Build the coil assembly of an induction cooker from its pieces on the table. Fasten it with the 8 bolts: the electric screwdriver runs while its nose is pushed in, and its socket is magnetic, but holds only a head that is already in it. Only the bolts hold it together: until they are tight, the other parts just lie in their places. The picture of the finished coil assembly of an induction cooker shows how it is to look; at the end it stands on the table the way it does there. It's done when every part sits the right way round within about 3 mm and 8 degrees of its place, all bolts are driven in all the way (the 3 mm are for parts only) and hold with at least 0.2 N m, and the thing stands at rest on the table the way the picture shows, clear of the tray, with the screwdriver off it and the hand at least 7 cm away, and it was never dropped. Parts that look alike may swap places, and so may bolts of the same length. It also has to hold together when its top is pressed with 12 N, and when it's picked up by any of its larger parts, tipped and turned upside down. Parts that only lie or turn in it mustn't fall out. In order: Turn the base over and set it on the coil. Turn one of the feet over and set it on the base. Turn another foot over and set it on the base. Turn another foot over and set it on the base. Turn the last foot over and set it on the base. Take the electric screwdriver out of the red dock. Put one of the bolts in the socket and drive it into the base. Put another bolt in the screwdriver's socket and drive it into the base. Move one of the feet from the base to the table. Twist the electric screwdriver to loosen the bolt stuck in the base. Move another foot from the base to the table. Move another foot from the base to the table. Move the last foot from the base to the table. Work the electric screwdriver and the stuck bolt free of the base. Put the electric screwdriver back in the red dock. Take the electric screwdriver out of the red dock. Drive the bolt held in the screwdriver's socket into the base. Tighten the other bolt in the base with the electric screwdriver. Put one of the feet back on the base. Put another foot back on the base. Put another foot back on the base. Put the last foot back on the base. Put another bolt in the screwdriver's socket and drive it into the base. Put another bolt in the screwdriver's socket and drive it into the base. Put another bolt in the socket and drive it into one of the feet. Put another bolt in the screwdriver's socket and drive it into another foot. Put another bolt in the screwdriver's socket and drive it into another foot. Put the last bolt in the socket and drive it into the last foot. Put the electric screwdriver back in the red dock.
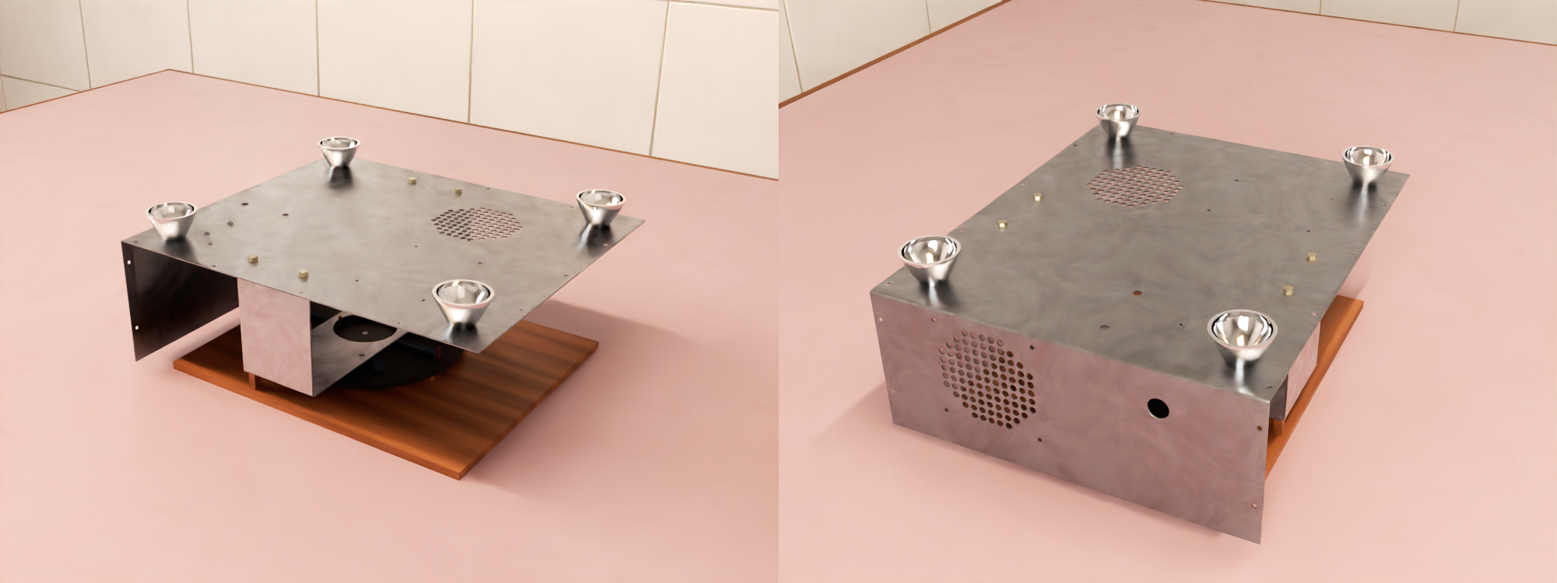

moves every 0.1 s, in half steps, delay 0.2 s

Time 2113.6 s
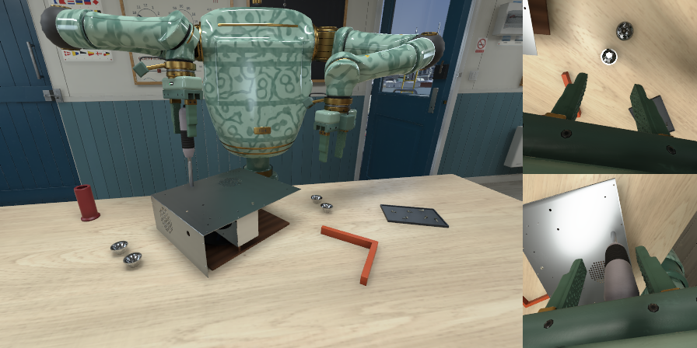C521 R454531398496600494430502571062e385469415 L548551411498600503580500559054e614482439

hold
hold
hold
hold
hold
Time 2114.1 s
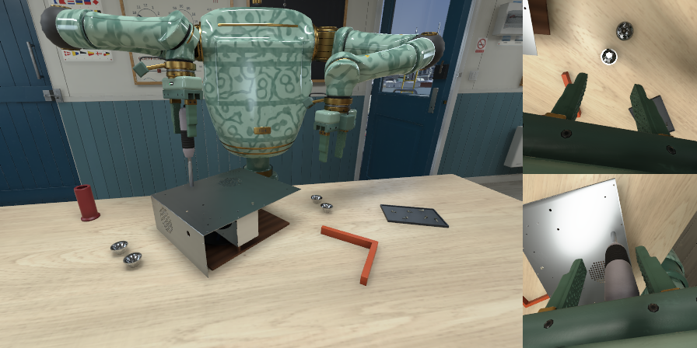C521 R454531398496600494430502571062e385469415 L548551411498600503580500559054e614482439

hold
hold
hold
hold
hold
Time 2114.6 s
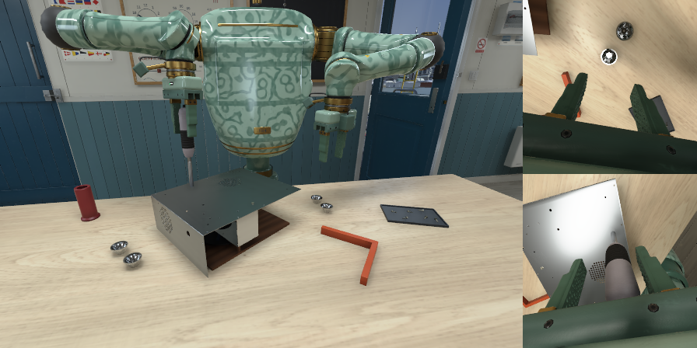C521 R454531398496600494430502571062e385469415 L548551411498600503580500559054e614482439

hold
hold
hold
hold
hold
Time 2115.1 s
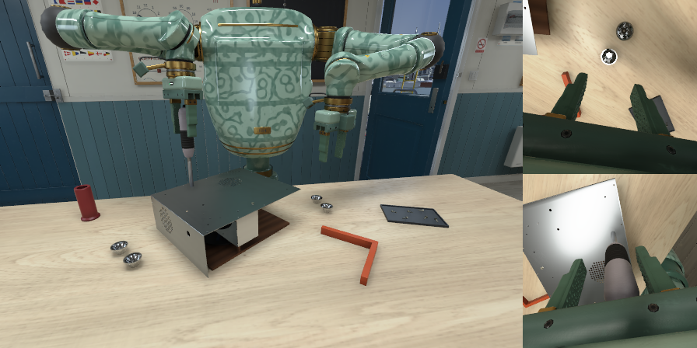C521 R454531398496600494430502571062e385469415 L548551411498600503580500559054e614482439

hold
hold
hold
hold
hold
